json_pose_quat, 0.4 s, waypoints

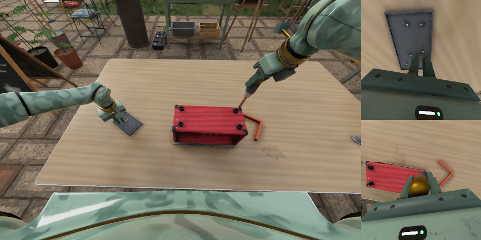R 487 -264 301, 32 11 -94, 33 -94 0, 34. L 493 329 32, 0 0 -100, -61 79 0, 11. Base. Head 0 57. Camera 141 0 590, 54 0 -84, 0 -100 0
{"right": {"position": [0.487, -0.264, 0.301], "rotation": [0.030, -0.971, -0.166, -0.169], "gripper": 0.034}, "left": {"position": [0.493, 0.329, 0.032], "rotation": [0.000, 0.324, -0.946, 0.002], "gripper": 0.011}, "base": [0.000, 0.000, 0.000], "head": [0.000, 0.996]}

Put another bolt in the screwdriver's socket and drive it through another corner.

{"right": {"position": [0.486, -0.263, 0.300], "rotation": [0.029, -0.971, -0.166, -0.170], "gripper": 0.024}}
